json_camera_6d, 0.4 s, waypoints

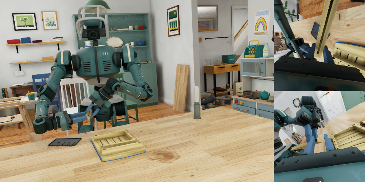R -267 127 1228, 90 -19 38, 43 40 -81, 31. L -253 125 1274, -64 77 4, 76 62 20, 27. Base. Camera 447, -8 -98 -16
{"right": {"position": [-0.267, 0.127, 1.228], "rotation": [-0.001, -0.898, -0.439, 0.428, 0.397, -0.812], "gripper": 0.031}, "left": {"position": [-0.253, 0.125, 1.274], "rotation": [-0.132, -0.154, 0.979, 0.760, 0.618, 0.200], "gripper": 0.027}, "base": [0.000, 0.000, 0.000]}

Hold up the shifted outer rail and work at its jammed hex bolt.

{"right": {"position": [-0.266, 0.130, 1.226], "rotation": [0.002, -0.901, -0.434, 0.416, 0.395, -0.819], "gripper": 0.030}, "left": {"position": [-0.254, 0.123, 1.279], "rotation": [-0.119, -0.156, 0.980, 0.757, 0.625, 0.192], "gripper": 0.000}, "base": [0.000, 0.000, 0.000]}
